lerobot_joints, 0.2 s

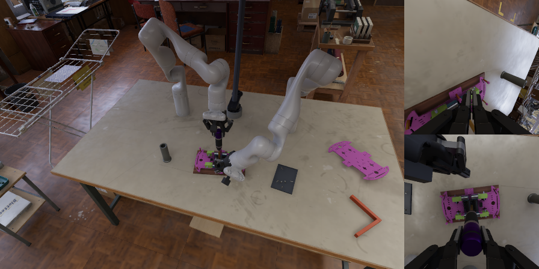R joints 16 40 -53 81 32 75 -66, 413 20 984, -1 0 -100, 7 -100 0, 32. L joints -5 50 -26 88 -25 50 2, 531 54 871, -16 -60 -79, 9 -80 59, 2. Camera 1136 250 1712, -66 -28 -69, -32 94 -8
{"right_j1.pos": 15.6, "right_j2.pos": 39.6, "right_j3.pos": -52.7, "right_j4.pos": 81.3, "right_j5.pos": 31.5, "right_j6.pos": 74.7, "right_j7.pos": -66.1, "right_grip.pos": 37, "left_j1.pos": -5.0, "left_j2.pos": 49.8, "left_j3.pos": -25.6, "left_j4.pos": 87.6, "left_j5.pos": -25.2, "left_j6.pos": 50.0, "left_j7.pos": 2.1, "left_grip.pos": 2}

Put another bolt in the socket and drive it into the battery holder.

{"right_j1.pos": 15.5, "right_j2.pos": 39.8, "right_j3.pos": -52.5, "right_j4.pos": 82.2, "right_j5.pos": 31.9, "right_j6.pos": 73.7, "right_j7.pos": -66.5, "right_grip.pos": 17, "left_j1.pos": -7.1, "left_j2.pos": 54.8, "left_j3.pos": -31.8, "left_j4.pos": 84.6, "left_j5.pos": -23.7, "left_j6.pos": 50.2, "left_j7.pos": 15.2, "left_grip.pos": 0}
